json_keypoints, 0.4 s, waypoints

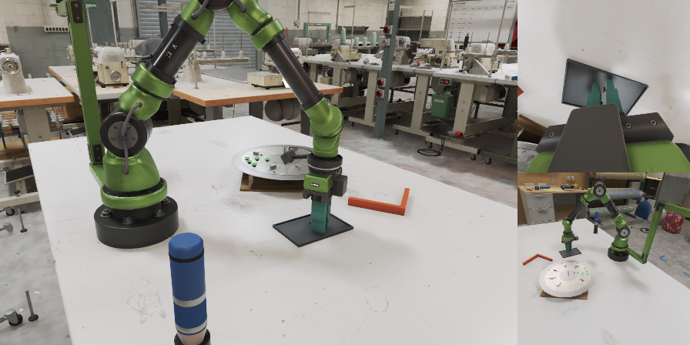R 322 -218 18, 0 0 -100, -88 -48 0, 13. Camera -172 -743 401, 51 79 -35, 84 -54 1
{"arm": {"points": [321.6, -217.6, 138.5, 336.6, -209.8, 18.5, 307.5, -225.7, 18.4]}}

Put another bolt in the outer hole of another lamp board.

{"arm": {"points": [296.4, -201.9, 171.7, 342.3, -211.6, 60.0, 314.0, -227.8, 54.6]}}
